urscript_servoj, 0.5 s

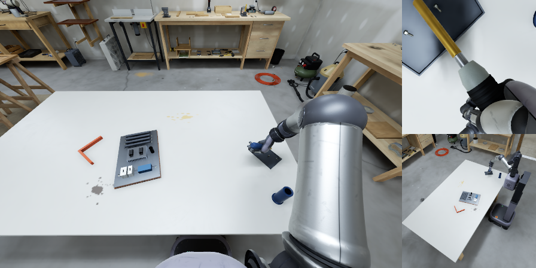R joints 122 13 -22 82 -133 64 -80, 527 -248 866, 55 64 -53, -70 2 -71, 0, tips 14 55 98, 18 61 105, 4 32 101, -11 49 102. Torso joints 740. Base. Head 0 50. Camera 129 -2 1409, 65 0 -76, 0 -100 0
servoj([2.1366, 0.2317, -0.3765, 1.4239, -2.3294, 1.1121, -1.3959])
rq_move(255)
set_thumb([0.014, 0.055, 0.098])
set_index([0.018, 0.061, 0.105])
set_middle([0.004, 0.032, 0.101])
set_ring([-0.011, 0.049, 0.102])
set_torso([0.740])
set_base([0.000, 0.000, 0.0000])
set_head([-0.0011, 0.8655])

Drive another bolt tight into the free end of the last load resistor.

servoj([2.1439, 0.1313, -0.3561, 1.4950, -2.4437, 0.9941, -1.6521])
set_thumb([0.016, 0.068, 0.090])
set_index([0.017, 0.054, 0.104])
set_middle([0.005, 0.029, 0.099])
set_base([0.000, 0.000, 0.0001])
